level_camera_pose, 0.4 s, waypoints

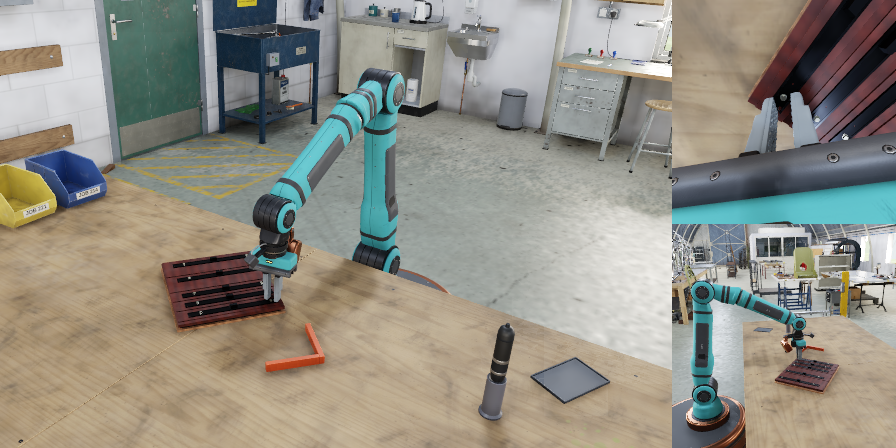R -124 820 1295, -2 100 -3, -94 -1 34, 16. Base. Camera 858, 2 43 90, 100 -5 0
R469705574498600497406499534016 B500500500

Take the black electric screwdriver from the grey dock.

R477691568498600497401498511025
